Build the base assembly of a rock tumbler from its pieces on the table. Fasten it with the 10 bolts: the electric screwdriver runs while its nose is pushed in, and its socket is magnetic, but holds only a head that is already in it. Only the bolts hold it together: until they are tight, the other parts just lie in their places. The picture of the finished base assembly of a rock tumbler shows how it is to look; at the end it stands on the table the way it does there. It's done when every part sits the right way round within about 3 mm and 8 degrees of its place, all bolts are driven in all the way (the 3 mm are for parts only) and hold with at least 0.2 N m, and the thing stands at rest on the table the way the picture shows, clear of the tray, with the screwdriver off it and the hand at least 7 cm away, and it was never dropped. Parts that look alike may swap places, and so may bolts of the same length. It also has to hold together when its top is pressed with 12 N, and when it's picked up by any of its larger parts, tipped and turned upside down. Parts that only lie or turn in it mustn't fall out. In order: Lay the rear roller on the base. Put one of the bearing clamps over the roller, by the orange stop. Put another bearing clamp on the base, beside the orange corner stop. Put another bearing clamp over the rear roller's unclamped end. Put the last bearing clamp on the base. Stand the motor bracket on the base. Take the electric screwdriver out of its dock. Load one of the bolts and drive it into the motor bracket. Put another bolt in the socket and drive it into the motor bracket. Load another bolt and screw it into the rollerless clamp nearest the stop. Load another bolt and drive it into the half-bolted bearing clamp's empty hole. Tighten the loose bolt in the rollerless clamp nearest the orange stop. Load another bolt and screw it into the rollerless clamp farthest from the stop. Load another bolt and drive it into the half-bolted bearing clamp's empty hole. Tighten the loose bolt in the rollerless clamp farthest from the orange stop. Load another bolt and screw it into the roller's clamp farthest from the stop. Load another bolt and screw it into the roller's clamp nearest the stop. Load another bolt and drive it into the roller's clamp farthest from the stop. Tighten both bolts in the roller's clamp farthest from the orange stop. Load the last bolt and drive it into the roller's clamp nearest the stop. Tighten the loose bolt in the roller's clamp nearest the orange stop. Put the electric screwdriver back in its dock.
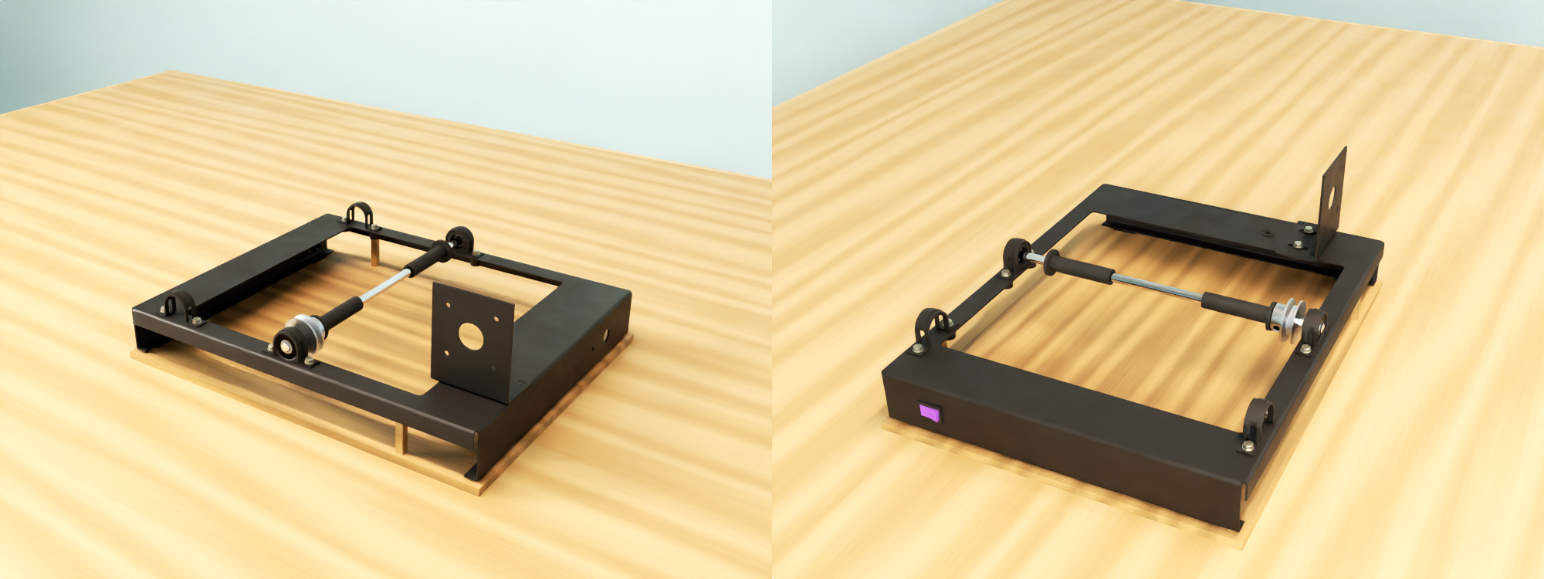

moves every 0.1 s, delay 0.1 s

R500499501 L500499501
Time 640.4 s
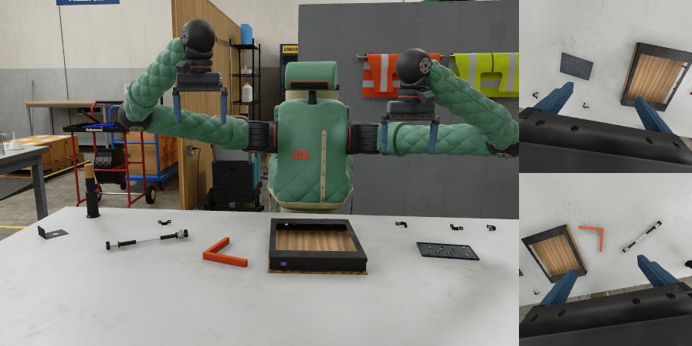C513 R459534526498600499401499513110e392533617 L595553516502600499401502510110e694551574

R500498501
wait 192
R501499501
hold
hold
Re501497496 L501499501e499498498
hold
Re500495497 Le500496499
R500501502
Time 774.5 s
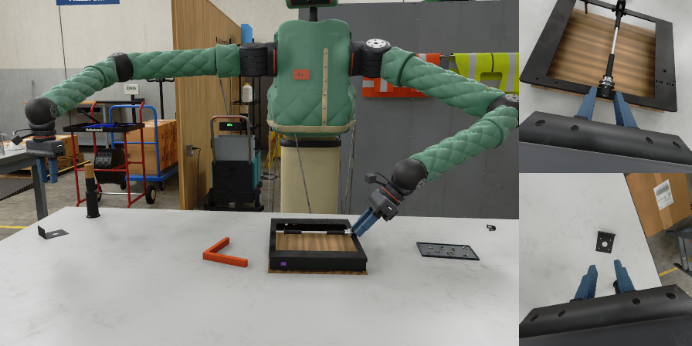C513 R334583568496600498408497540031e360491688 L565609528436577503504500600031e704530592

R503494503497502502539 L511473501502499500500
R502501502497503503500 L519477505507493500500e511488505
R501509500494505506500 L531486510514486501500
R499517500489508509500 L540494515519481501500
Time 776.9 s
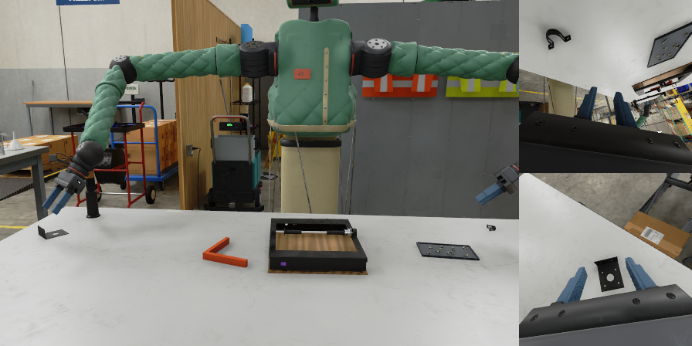C513 R332607566450574454432500574070e360494696 L676602564429567523444467424031e747494653

L531515512520485496500
L522520509517487496500
L518523508516488496500
L513519506512491497500
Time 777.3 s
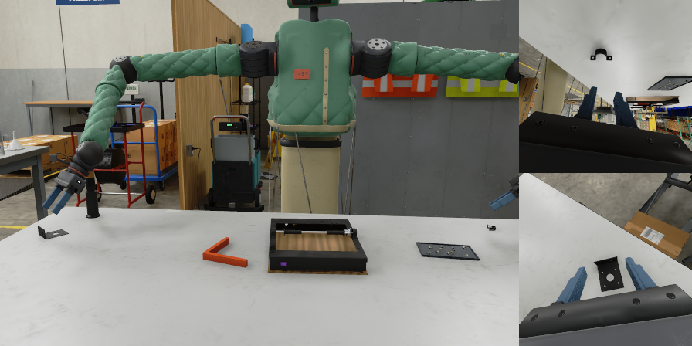C513 R333607566450574455432500574070e360494696 L687610568428565525461493408031e747496653

L509514505509493498500
L505507504505496498500
L502503503
Le499500494
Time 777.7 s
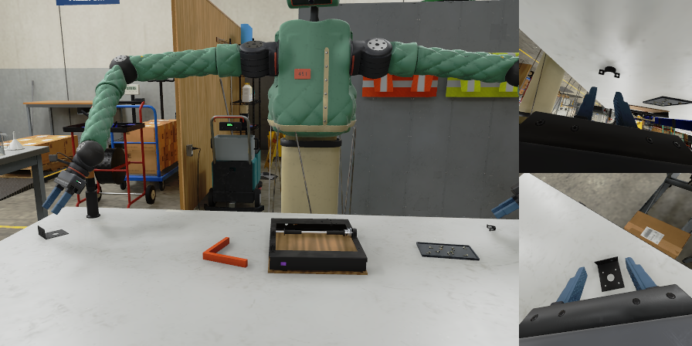C513 R333606566450574455432500574070e360494696 L690615569428565526467502405031e747497652

hold
hold
hold
hold
hold
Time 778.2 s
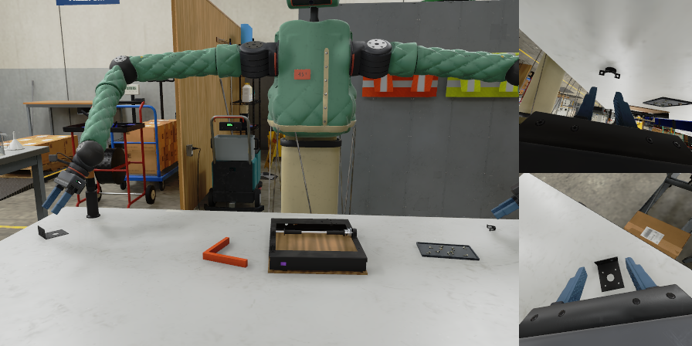C513 R333607566450574455432500574070e360494696 L690615569429565526467502406031e747496652

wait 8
L499502500500499500500
L498510500500496500500
L497517500500494500500
L498519501500494500500
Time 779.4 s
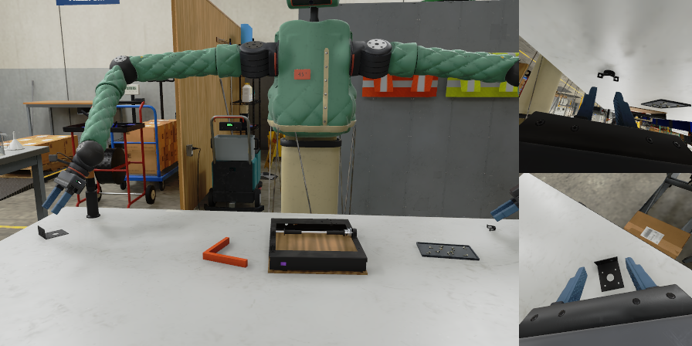C513 R332607566450574455432500574070e360494696 L689619569427565523472502404031e746498651

L500516500
L501514501
L500511501
hold
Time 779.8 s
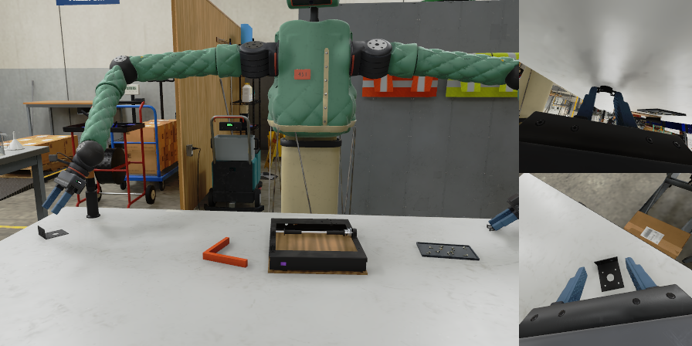C513 R333607566450574455432500574070e360494696 L689625569427565521474502403031e746501648

hold
hold
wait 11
L500500501500500500469
hold
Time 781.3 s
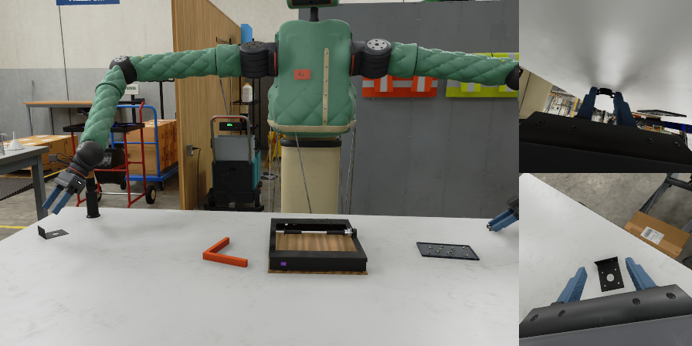C513 R332607566450574455432500574070e360494696 L689625569427565521474502403027e746501648

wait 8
L500500501500500500500
hold
hold
hold
hold
hold
hold
L500499501
L499490501499500500500
L498480500498501500500
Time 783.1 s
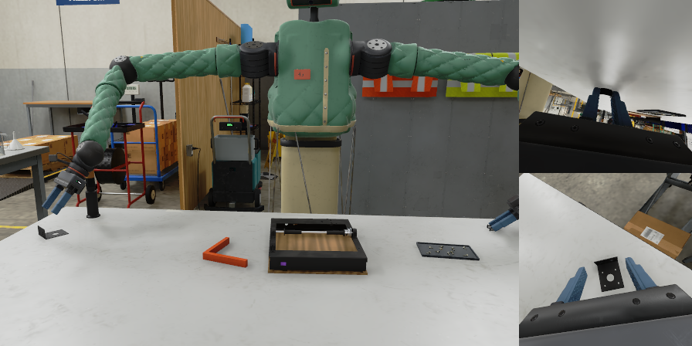C513 R332607566450574455432500574070e360494696 L689625569427565521475502403021e746500649

L495469497493506501500
L490463494486511502500
L480461490480516503500
L471463485477519504500
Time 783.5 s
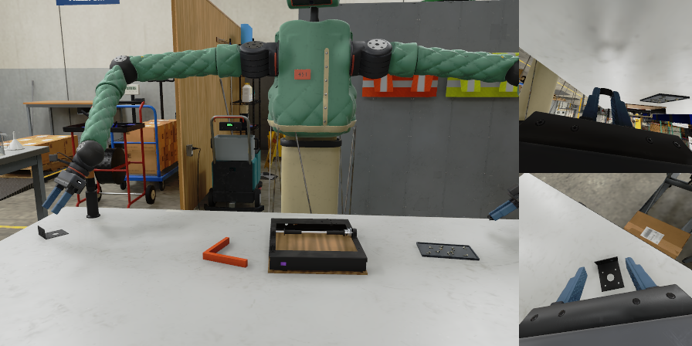C513 R333606566450574454432500574070e360494696 L684610566428566519461483410021e748495654

L463474480476520504500
L457487477476520504500
L456497476477520503500
L455500476477520503500e490515468
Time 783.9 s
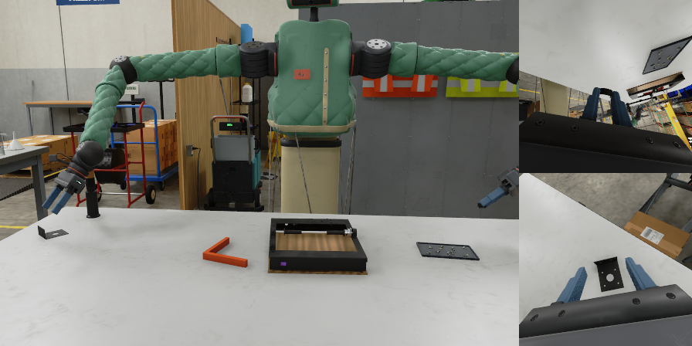C513 R332607566450574455432500574070e360494696 L669603557429568517441456432021e746498648

L456500476477519503500
L456498475477519503500
L455499475478519502500
L456499474478519502500
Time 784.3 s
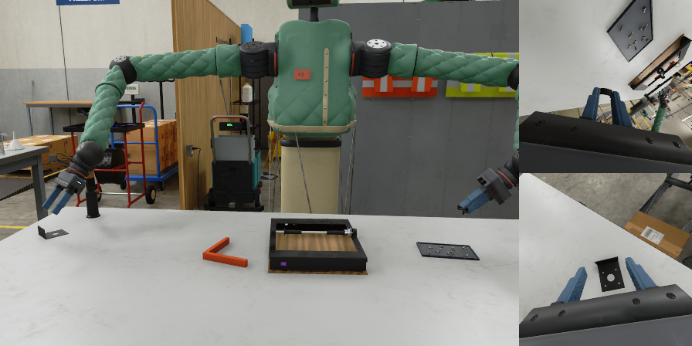C513 R333607565450574455432500574070e360494696 L649603547430570515429436470021e741504636

L454499473477520502500
L455499474478519502500
L454499475478519502500e478517463
L453499475478520501500
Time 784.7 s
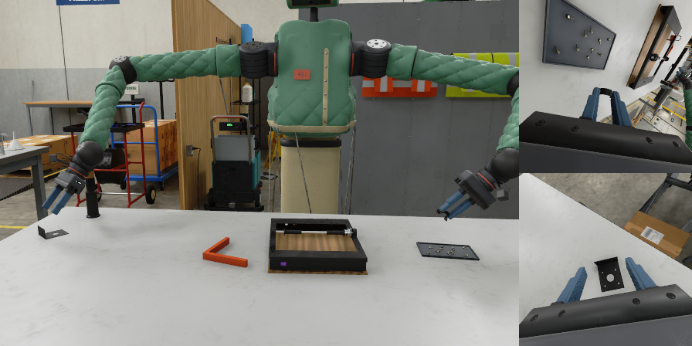C513 R332607566450574455432500574070e360494696 L628603535431572512429430513021e733511622

L455498475478520501500
L456498476479520501500
L457499476479520501500e472517465
L457499476478520501500
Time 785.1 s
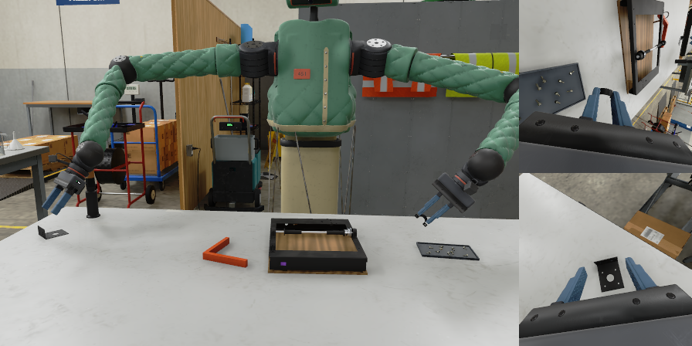C513 R332607566450574455432500574070e360494696 L608602525433574510441440554021e723518608

L456499476478520501500
L455498475479521501500e466516464
L456497475479521500500
L458497475479520500500
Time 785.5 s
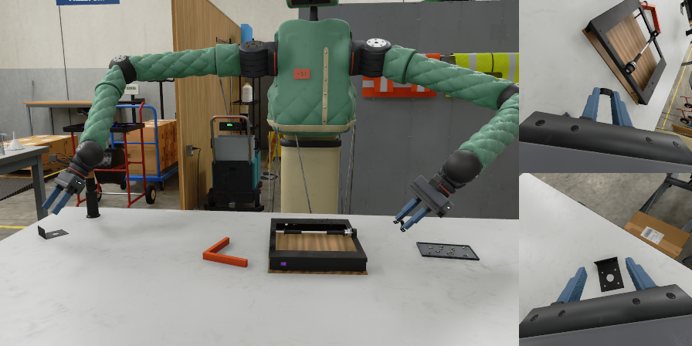C513 R332607566450574455432500574070e360494697 L588602515434575508465460585021e710524595

L458499477480520500500
L461500478481518500500e463512471
L466501481484516500500
L474502484487513500500
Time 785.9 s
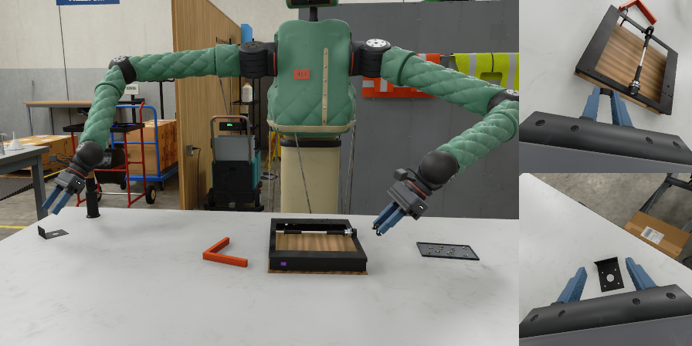C513 R332607566450574455432500574070e360494697 L570602506436576505492487599021e696528585

L483503489491509500500
L489503493493506500500
L495501497496503500500
hold
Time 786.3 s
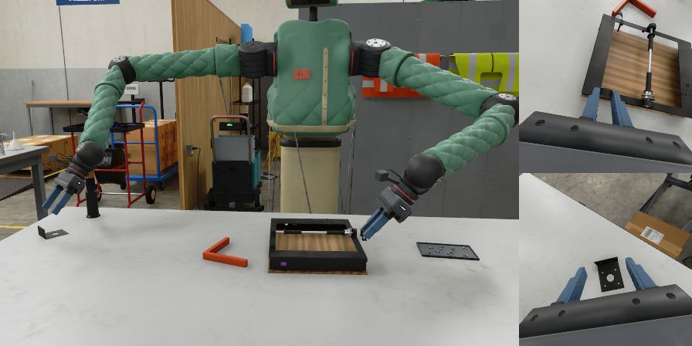C513 R332607566450574455432500574070e360494697 L563603501436577504504499600021e691531581

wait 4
L501499501
hold
hold
hold
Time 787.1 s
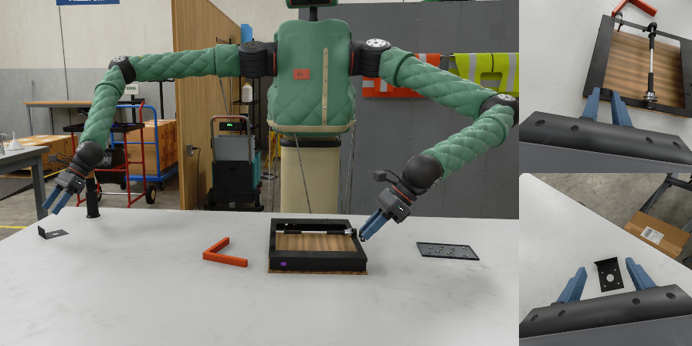C513 R332607566450574455432500574070e360494697 L562603501436577503504499600021e691531581

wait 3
L501499501
L501506501
L501514501e490508496
L501517501
L502513501
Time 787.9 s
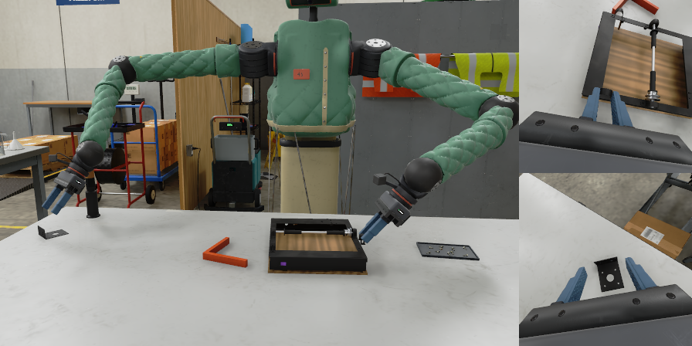C513 R332607566450574455432500574070e360494697 L562608501436577503505499600021e690533581

L502508502
hold
hold
hold
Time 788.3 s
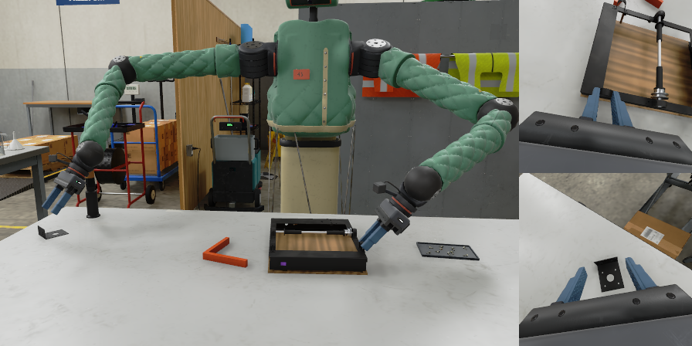C513 R332607566450574455432500574070e360494697 L563611501436577503505499600021e689534582

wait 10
L500499501
L500500501
L501501501
L501501501
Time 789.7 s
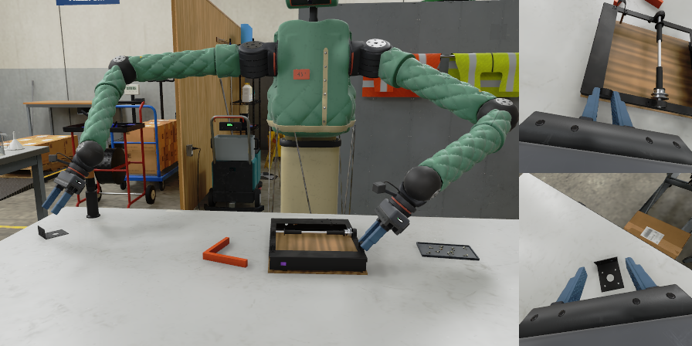C513 R332607566450574455432500574070e360494697 L562611502436577503505499600021e689534582

L501500500
L501500500
hold
L501500501
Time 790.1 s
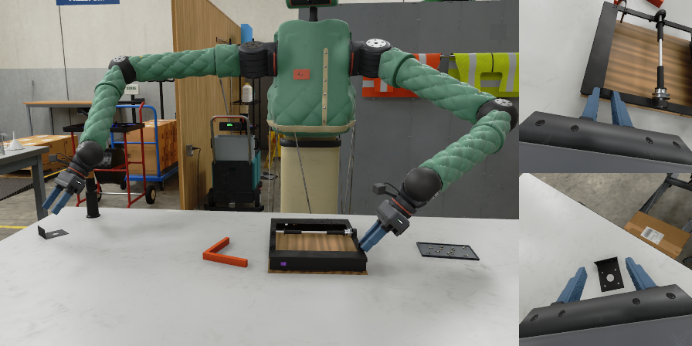C513 R332607566450574455432500574070e360494697 L562612501436577504505499600021e689535582

hold
hold
hold
L501500501499500500515
L501500501499500500510
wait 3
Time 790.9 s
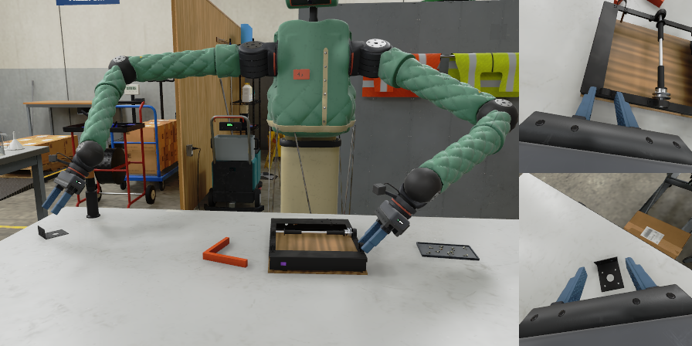C513 R332607566450574455432500574070e360494697 L562612501436577503505500600031e689535582

hold
hold
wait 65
R501498501500501500500e500499489
hold
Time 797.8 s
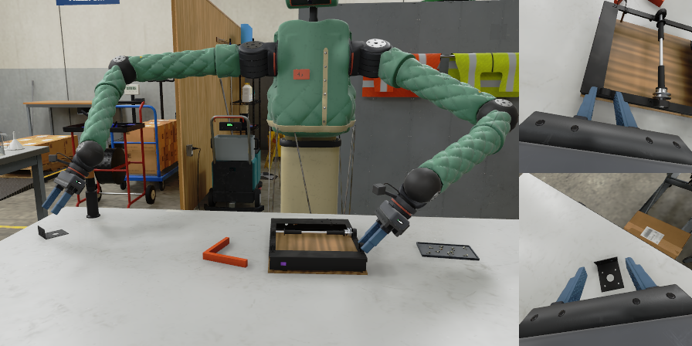C513 R332607566450574455432500574070e360493696 L562612501436577503505500600031e689535582

hold
Re500499489
hold
Re500497488
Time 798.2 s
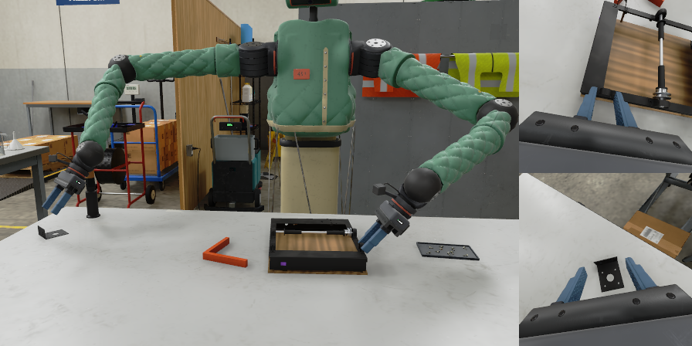C513 R332607566450574455433500574070e360492695 L562612501436577503505500600031e689535582

hold
Re500497488
hold
Re501496487
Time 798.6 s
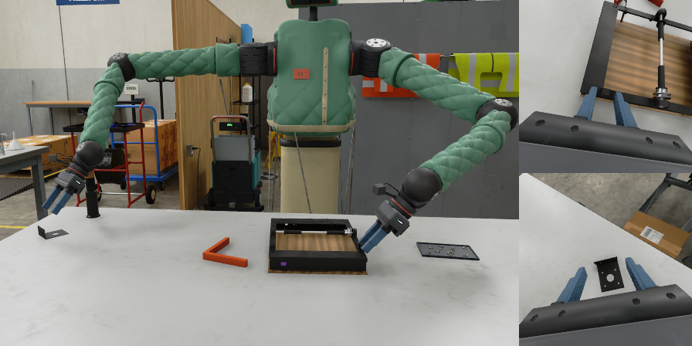C513 R332607566450574455433500574070e360490694 L562612501436577503505500600031e689535582

hold
Re501495486
Le495506496
Re500495486
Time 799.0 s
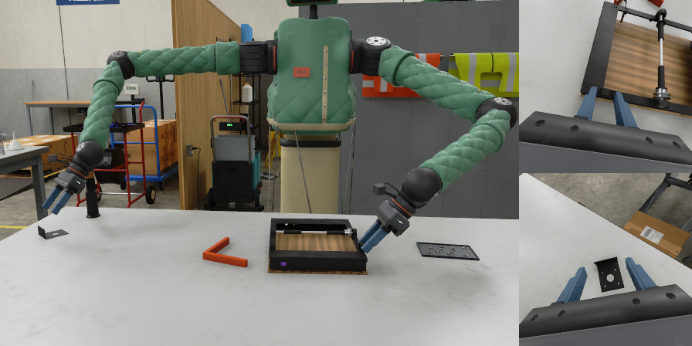C513 R332607566450574455433500574070e360489693 L562612501436577503505500600031e689533582

Le495506496
Re501488482
Le495507496
Re501488481
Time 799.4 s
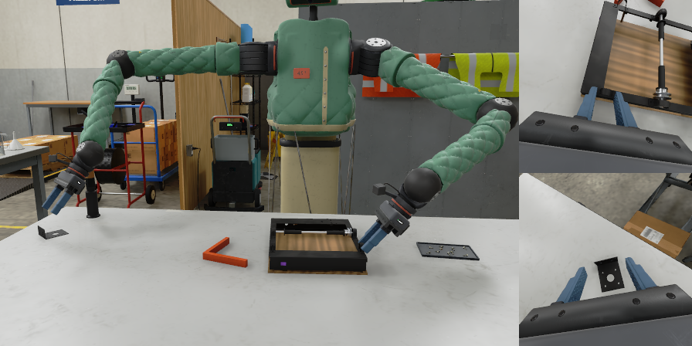C513 R332606565450574455433500574070e360487692 L562612502436577503505500600031e689533582

Le495508496
Re501489482
Le495508496
Re501493484
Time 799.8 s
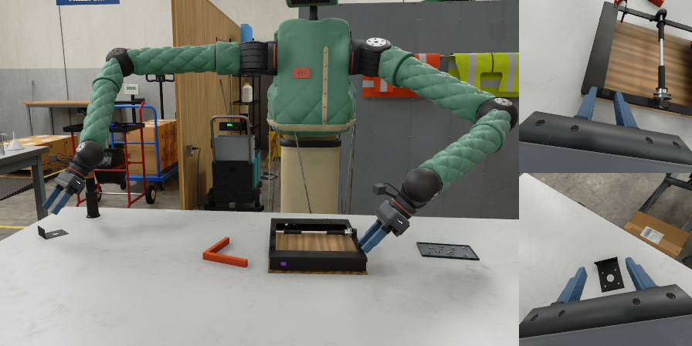C513 R332607566450574455433500574070e360485691 L562612502436577503505500600031e689533582

Le495507496
Re501494485
hold
hold
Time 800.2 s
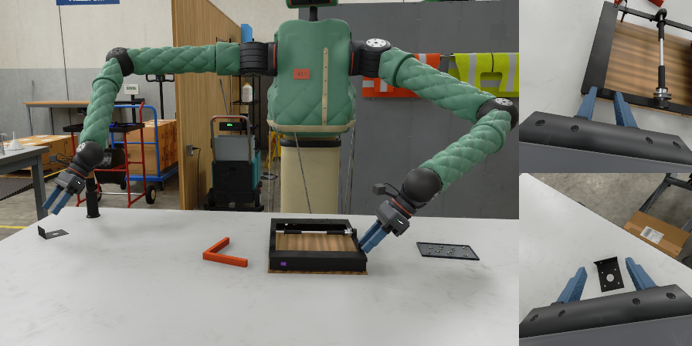C513 R332607565450574455433500574070e360484690 L562612502436577503505500600031e689533582

hold
Re501495485
hold
hold
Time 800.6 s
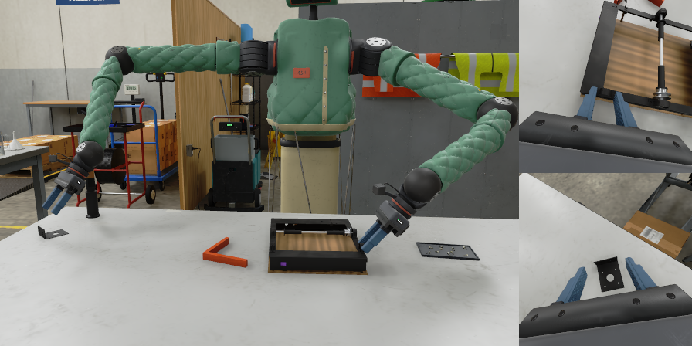C513 R332607565450574455433500574070e360483689 L562612501436577503505500600031e689533582

hold
hold
hold
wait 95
R500501500501499499500 L502496501
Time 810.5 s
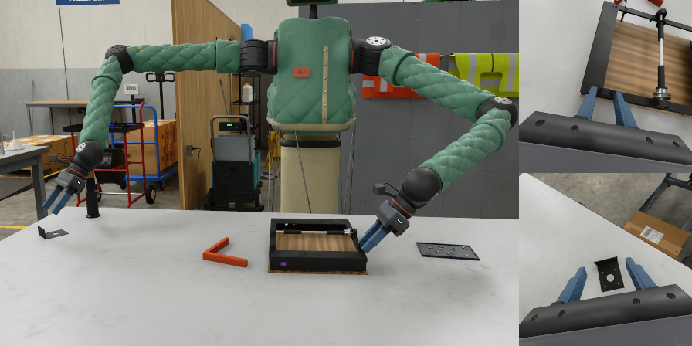C513 R332607566450574455433500574070e360483689 L562612501436577503505500600031e689533582

R497509497504499497500 L504489501
R494517494506499494500e504501467 L506483501
R493521492507499493500e505504463 L508480501
R494520494507498494500e506507466 L507482501
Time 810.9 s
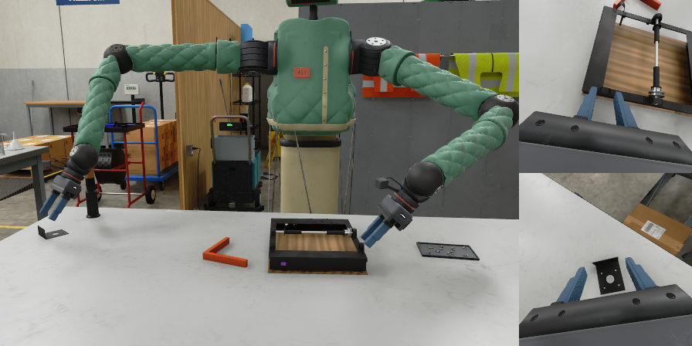C513 R330614563457581460432499573070e361484681 L565607501436577503504500600031e692531582

R496515495504499495500e505508472 L506484501e498493497
R497514498502500497500e505510478 L504488502
R500514500
R501511501
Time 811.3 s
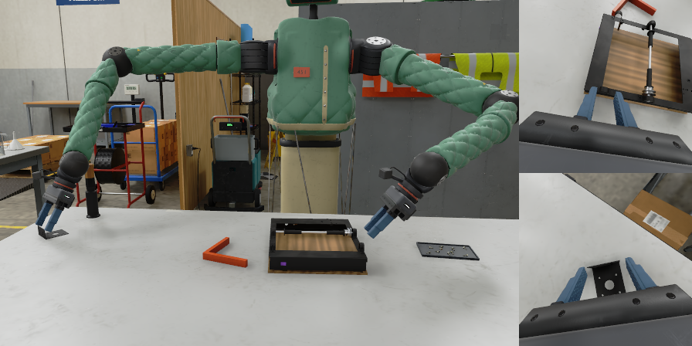C513 R328621562461585463431500572070e362487675 L566602501436577503504500600031e693527583

R501504501e503507488
L501498500
hold
hold
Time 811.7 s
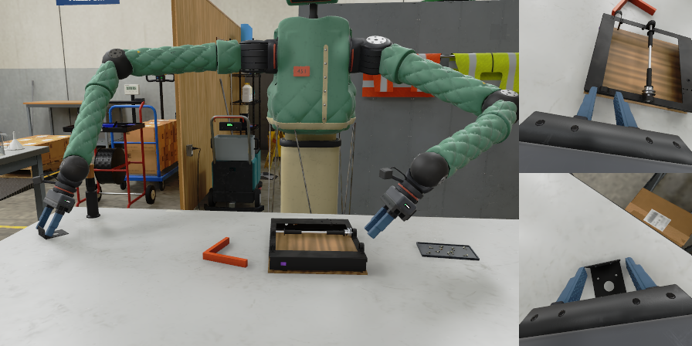C513 R328623562461584463431500572070e362488674 L566602501436577503505500600031e693527583

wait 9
R502497501
R503497501
R503497501e502505492
hold
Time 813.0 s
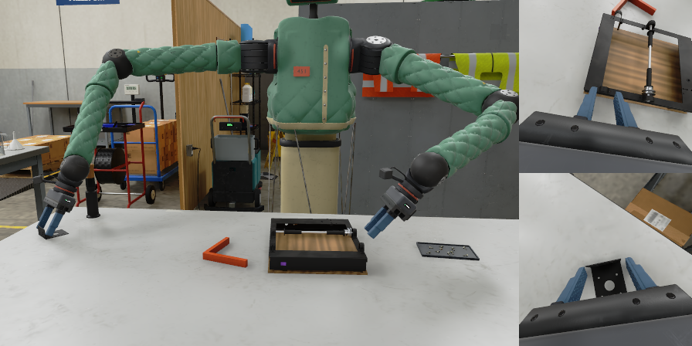C513 R329623561461584463431500572070e362489675 L566602501436577503505500600031e693527583

hold
R501498501
hold
R501497501500500500460
R501498501500500500460
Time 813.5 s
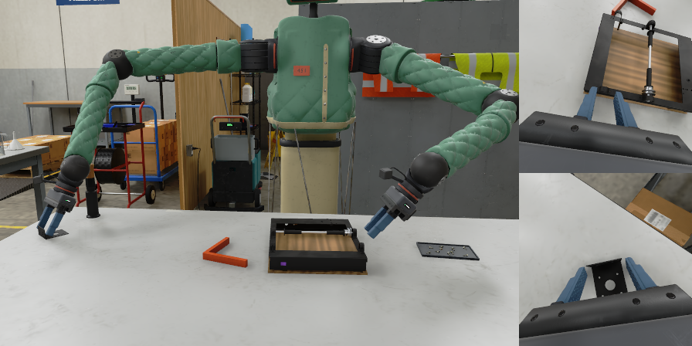C513 R329623561461584463431500572070e362489675 L566602501436577503505500600031e693527583

R501498501500500500460
R501498501500500500460
R501498501500500500490
R501498501500500500490
R501498501500500500490
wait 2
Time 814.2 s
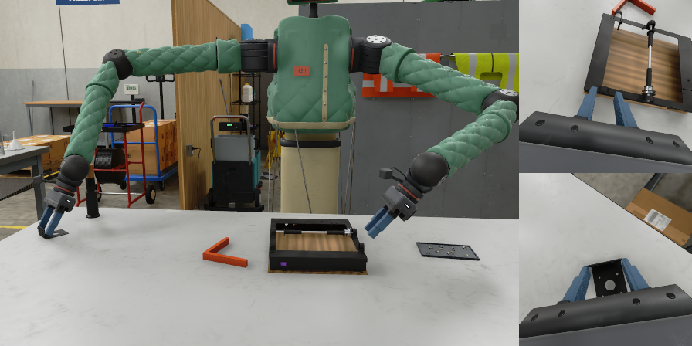C513 R329623561461585463431500572057e362489675 L566602501436577503505500600031e693527583

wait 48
R501497501 L502498501500501500504
R502489501e500503498 L510496504495507497500
R504479501 L521493508489514494516
R511468502500501497500e497501516 L533494513484522490500e513486504
R520460502500502493500 L541496516481527488513
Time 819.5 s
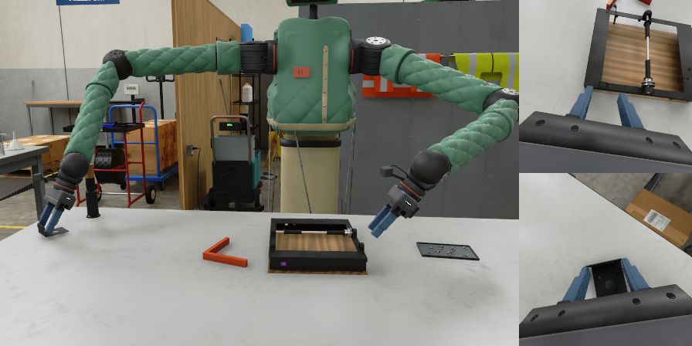C513 R330618561461585463431500572057e361489682 L572601503441581503519510598047e698524585

R533467504501503490500 L545500518481530487500
R545477501501503488500 L546501518483531487513
R552489501501504488500 L546500517485531487500e515484509
R555497500501504488500 L546501517487532486512
